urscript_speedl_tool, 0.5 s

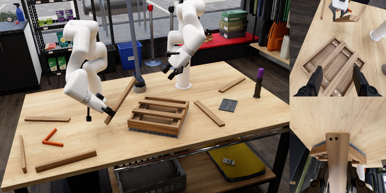R -245 789 1260, 67 71 20, -44 16 89, 37. L 97 625 1371, -67 72 -15, -37 -15 92, 62. Camera 946, -3 49 87, 100 6 0

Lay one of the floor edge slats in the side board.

speedl(in_tool([-0.079, 0.020, 0.012, -0.01, -0.47, 0.88]), a=5) # right
rq_move(253) # right
speedl(in_tool([0.040, -0.052, 0.063, -0.19, 0.38, -0.95]), a=5) # left
rq_move(86) # left
